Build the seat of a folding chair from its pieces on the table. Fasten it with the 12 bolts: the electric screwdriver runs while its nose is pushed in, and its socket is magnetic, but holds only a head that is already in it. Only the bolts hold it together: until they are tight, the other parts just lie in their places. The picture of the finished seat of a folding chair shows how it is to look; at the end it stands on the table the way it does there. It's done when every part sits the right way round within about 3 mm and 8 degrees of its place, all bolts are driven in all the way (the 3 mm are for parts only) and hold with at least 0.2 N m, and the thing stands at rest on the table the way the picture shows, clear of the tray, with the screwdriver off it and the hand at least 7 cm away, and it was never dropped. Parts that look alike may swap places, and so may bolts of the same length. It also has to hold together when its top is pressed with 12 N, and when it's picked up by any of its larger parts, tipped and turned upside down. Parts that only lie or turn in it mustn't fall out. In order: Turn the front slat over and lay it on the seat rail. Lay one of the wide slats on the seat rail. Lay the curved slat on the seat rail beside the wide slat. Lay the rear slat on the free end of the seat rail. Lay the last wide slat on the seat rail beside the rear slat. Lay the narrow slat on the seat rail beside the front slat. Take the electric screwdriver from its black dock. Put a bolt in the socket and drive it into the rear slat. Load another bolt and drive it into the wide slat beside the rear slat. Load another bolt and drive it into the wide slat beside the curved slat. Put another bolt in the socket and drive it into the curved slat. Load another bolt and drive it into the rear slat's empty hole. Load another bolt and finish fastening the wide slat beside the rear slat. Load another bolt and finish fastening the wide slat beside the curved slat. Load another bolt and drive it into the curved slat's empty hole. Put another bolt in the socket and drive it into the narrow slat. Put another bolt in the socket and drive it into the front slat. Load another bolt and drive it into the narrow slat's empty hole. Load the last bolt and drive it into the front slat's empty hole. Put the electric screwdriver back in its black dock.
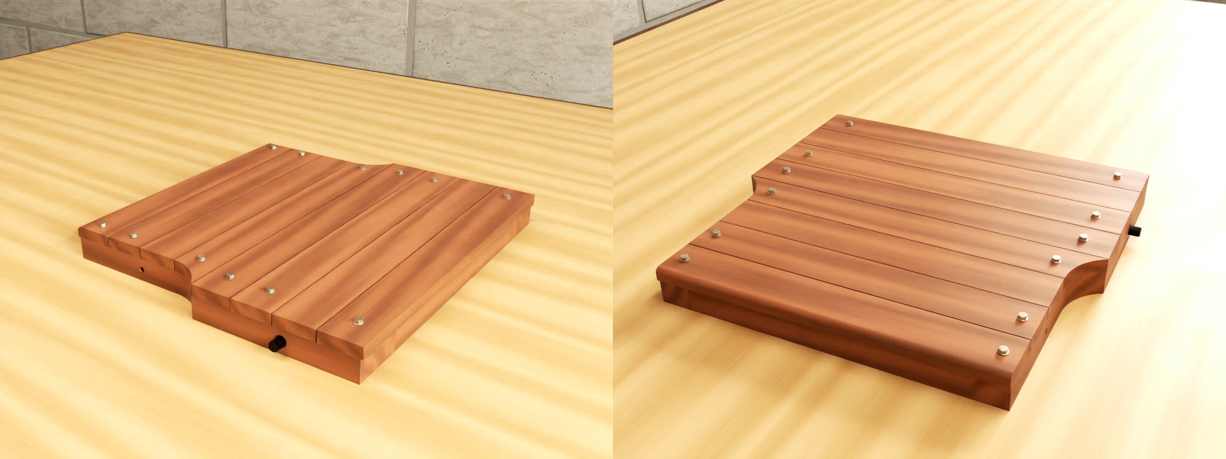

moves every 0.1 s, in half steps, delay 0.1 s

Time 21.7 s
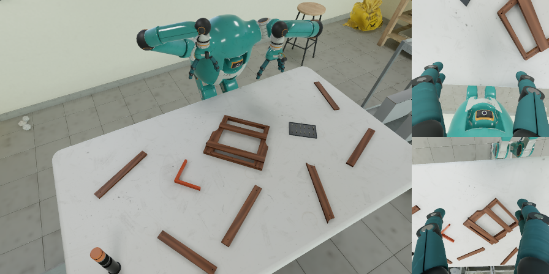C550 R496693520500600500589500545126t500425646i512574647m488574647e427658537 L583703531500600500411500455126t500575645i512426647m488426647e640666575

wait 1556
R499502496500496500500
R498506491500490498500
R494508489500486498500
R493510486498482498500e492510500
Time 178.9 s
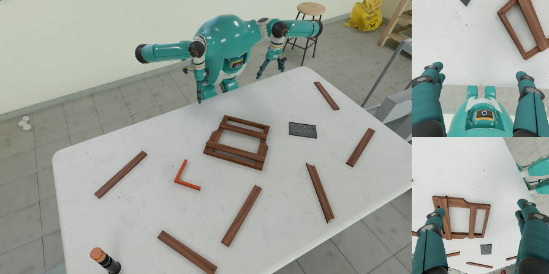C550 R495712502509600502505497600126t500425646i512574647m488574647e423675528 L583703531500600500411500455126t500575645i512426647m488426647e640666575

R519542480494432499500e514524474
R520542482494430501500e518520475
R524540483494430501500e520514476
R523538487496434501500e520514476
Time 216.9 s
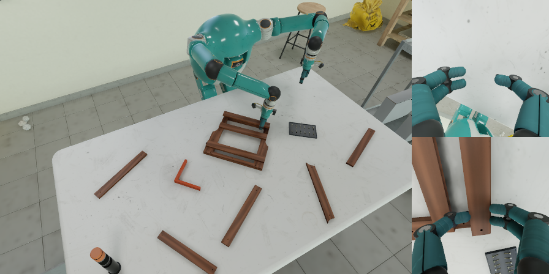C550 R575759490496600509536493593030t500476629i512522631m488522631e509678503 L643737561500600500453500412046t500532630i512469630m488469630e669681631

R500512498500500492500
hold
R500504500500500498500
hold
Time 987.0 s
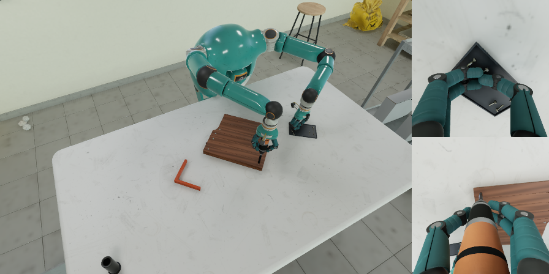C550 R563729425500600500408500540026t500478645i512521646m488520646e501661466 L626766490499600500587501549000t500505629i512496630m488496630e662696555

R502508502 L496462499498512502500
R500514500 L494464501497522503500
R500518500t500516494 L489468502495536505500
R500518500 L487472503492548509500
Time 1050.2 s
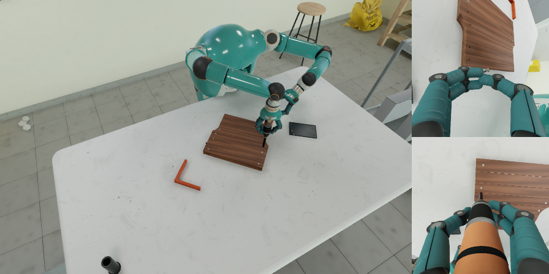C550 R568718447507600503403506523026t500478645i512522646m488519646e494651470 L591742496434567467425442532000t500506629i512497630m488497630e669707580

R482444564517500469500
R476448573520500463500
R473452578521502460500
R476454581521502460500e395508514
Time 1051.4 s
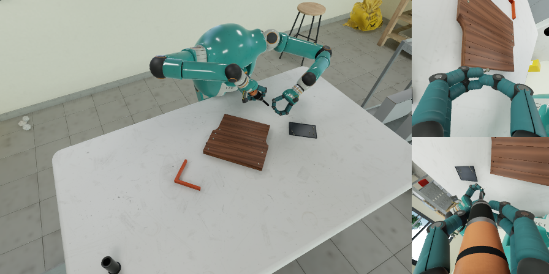C550 R560698480558576529420550532026t500478645i512522646m488519646e452654475 L591742496434567467425442532000t500506629i512497630m488497630e669707580

R500498500500500500500
hold
hold
hold
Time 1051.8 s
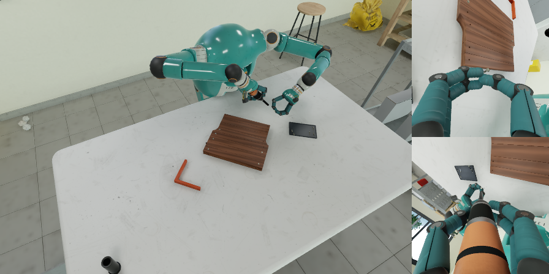C550 R560698480558576530419549532026t500478645i512522646m488519646e452655475 L591742496434567467425442532000t500506629i512497630m488497630e669707580

hold
hold
hold
hold
hold
hold
hold
hold
hold
hold
hold
hold
hold
hold
hold
hold
hold
hold
hold
hold
hold
hold
Rm500490496
hold
hold
hold
Ri500487496
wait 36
R504504501502502502500
R511514506505506503500
R522530511509512506500
R533542517512518509500e535490489
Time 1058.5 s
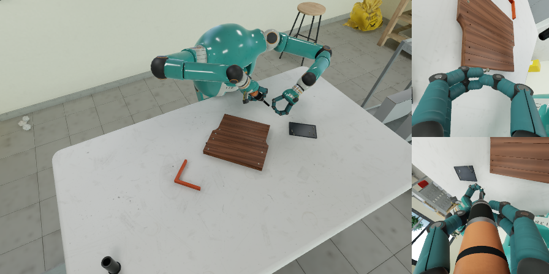C550 R563702481558576530420546538026t500478645i512522646m488519646e455655474 L591742496434567467425442532000t500506629i512497630m488497630e669707580

R539546521514520509500
R537546520514520509500
R528540514511514506500
R519526508505508503500
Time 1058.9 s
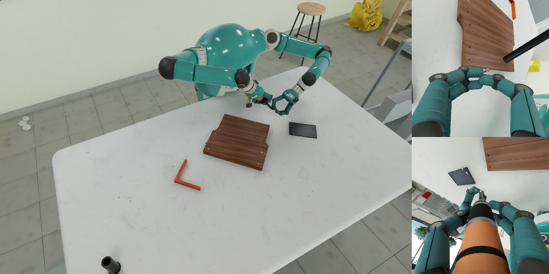C550 R570712485557577530423537552025t500478645i512522646m488519646e463654471 L591742496434567467425442532000t500506629i512497630m488497630e669707580

R511514506
R507506504 L500498500
R504502501
hold
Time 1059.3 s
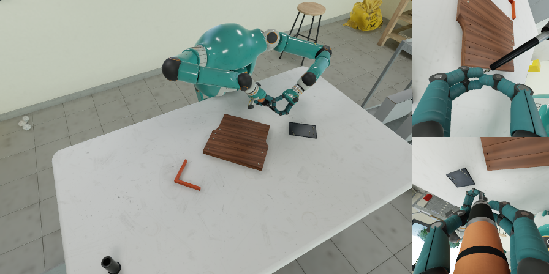C550 R572714486557577530424536554025t500478645i512522646m488519646e466654471 L591742496434567467425442532000t500506629i512497630m488497630e669707580

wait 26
Rm500491497
hold
hold
hold
hold
hold
hold
hold
hold
hold
hold
hold
hold
hold
hold
R502500500
R505504503
R505504503
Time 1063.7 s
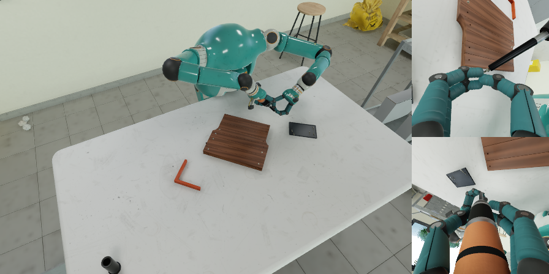C550 R573715486557577530424536554026t500478645i512522646m488519646e466654470 L591742496434567467425442532000t500506629i512497630m488497630e669707580

hold
hold
hold
R500500500
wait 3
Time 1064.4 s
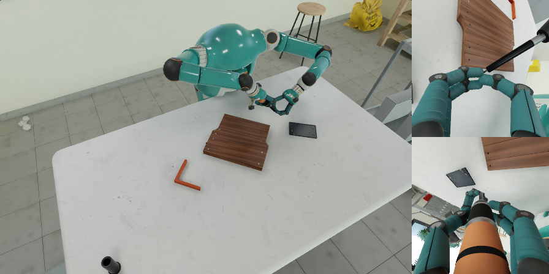C550 R573715486557576530424536554025t500478645i512522646m488519646e467654470 L591742496434567467425442532000t500506629i512497630m488497630e669707580

hold
hold
hold
hold
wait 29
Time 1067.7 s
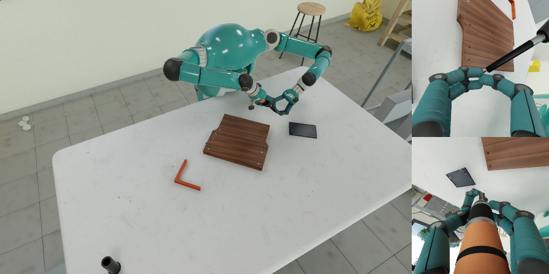C550 R573715486557576530424536554025t500478645i512522646m488519646e467654470 L591742496434567467425442532000t500506629i512497630m488497630e669707580

hold
hold
hold
hold
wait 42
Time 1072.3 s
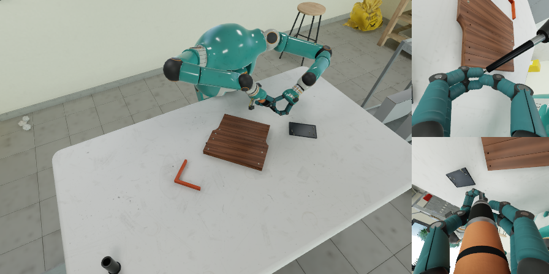C550 R573715486557576530424536554025t500478645i512522646m488519646e467654470 L591742496434567467425442532000t500506629i512497630m488497630e669707580

hold
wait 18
Lt500500499i500499500m500499500
Lt500503500i500495500m500495500
Lt500505501i500493501m500493501
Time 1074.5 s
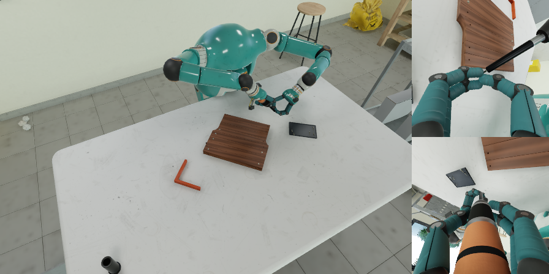C550 R573715486557576530424536554025t500478645i512522646m488519646e467654470 L591742496434567467425442532000t500507629i512495630m488496630e669707580

L500502500
hold
Li500499500
hold
R498496500 L502498502
R497494495500500502500 L505494505
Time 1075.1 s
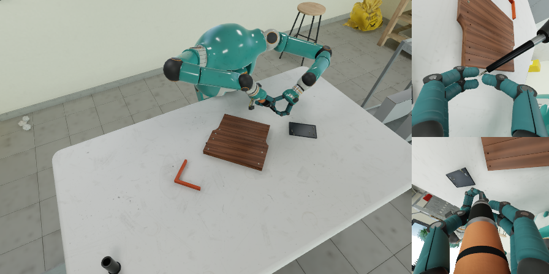C550 R573715486557577530424536554025t500478645i512522646m488519646e467654470 L591742496434567467425442532004t500511630i512490631m488490631e669707580

R496492489497500505500 L511492504501500496500
R495490474493498513500 L522496501508496491500
R495494456487496522500 L536502494518492483500
R500498433478494534500e560468505 L549516484528486473500
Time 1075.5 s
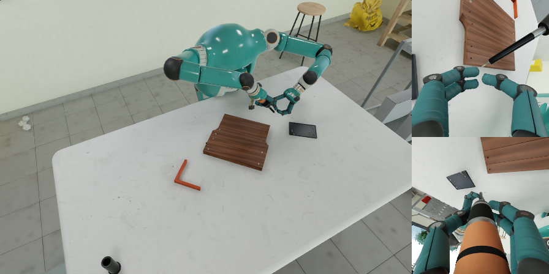C550 R572714482552581527421533552025t500478645i512522646m488519646e470652470 L595741497437571468422444528004t500511630i512490631m488490631e669703579

R506504417472492543500 L556534475536480465500
R509510410469490547500 L562550468540474456500
R509518410471490547500 L563560465541472452500
R507526422475492542500 L554562467534474454500
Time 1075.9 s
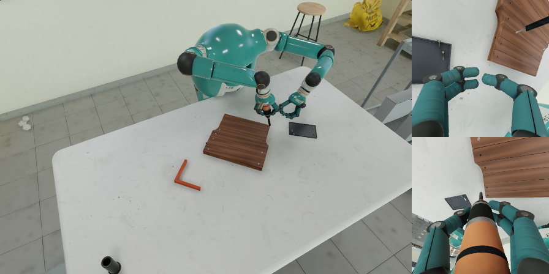C550 R573716464522597512410515541025t500478645i512522646m488519646e490647471 L608750491464592483407464501004t500511630i512490631m488490631e665700564

R504532442481494533500 L542562474526480463500
R502534464488496520500e552508505 L528556484518486473500
R500530480492498510500 L517548489510490484500
R500520492 L507536495
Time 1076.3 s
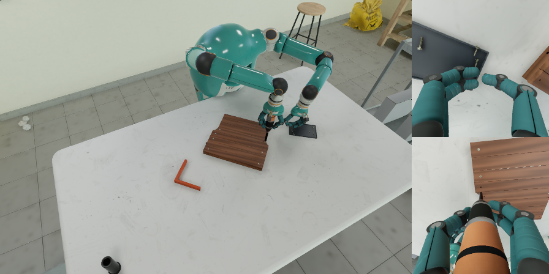C550 R573722453502600502407501537025t500478645i512522646m488519646e501649472 L616762487487599496402487485004t500511630i512490631m488490631e660702555

R498512498 L502524498
L500514500
L498508502
R500498500
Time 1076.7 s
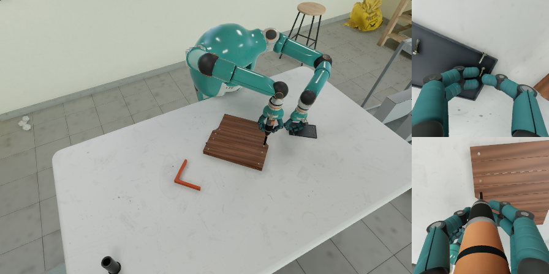C550 R573726452500600500407500537025t500478645i512522646m488519646e503650472 L618767486490599497402490482003t500511629i512490631m488490631e659704553

hold
hold
Lt500501502
hold
Lt500502503
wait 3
Lt500503503
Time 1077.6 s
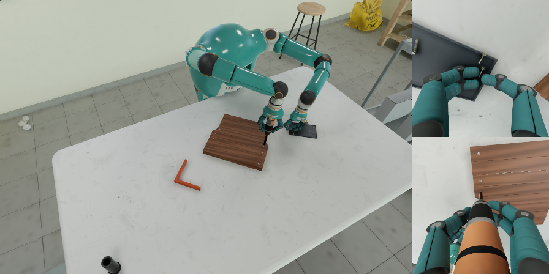C550 R573726452501600500407501537025t500478645i512522646m488519646e503650472 L617767486490599497402490482003t500510629i512490631m488490631e659704553

hold
hold
hold
L500506502
Lt500504504
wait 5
Lt500504504
hold
hold
hold
hold
Lt500505504
hold
Lt500505503
hold
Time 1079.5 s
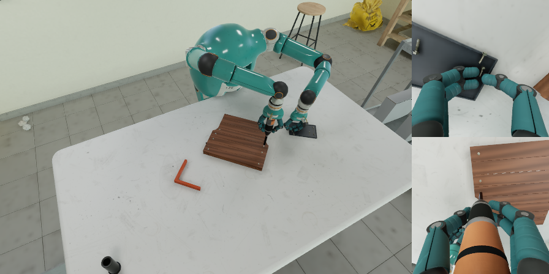C550 R573726452501600500407501537025t500478645i512522646m488519646e503650472 L618767486490599497402490482004t500511629i512490631m488490631e659704553

hold
hold
hold
Lt500504504
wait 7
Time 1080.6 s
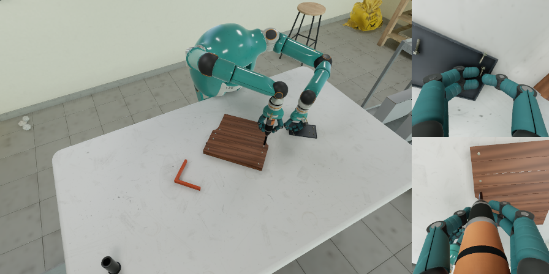C550 R573726452501600500407501537025t500478645i512522646m488519646e503650472 L618767486490599497402490482004t500511629i512490631m488490631e659704553

hold
hold
hold
hold
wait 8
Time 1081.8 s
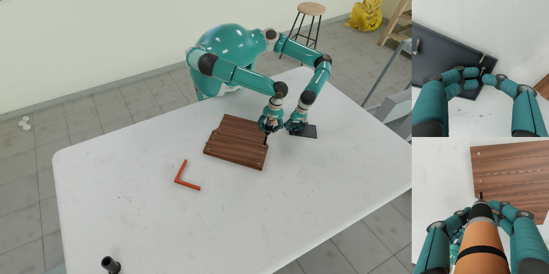C550 R573726452501600500407501537025t500478645i512522646m488519646e503650472 L618767486490599497402490482004t500511629i512490631m488490631e659704553

hold
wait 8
Lt500499502i500504500m500504500
R498504500 L502508502t500496501i500505500m500505500
R498508502 L503510503t500496500i500505500m500505500
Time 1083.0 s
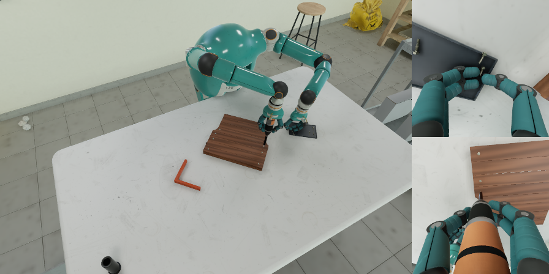C550 R572726452501600500407501537025t500478645i512522646m488519646e502650472 L618767486490599497402490483000t500509629i512493631m488493631e659704553

R500506500 L507510504t500496500
L505508503t500500499i500502499m500502499
Lt500498499i500502499m500502499
R500498500 Li500502499
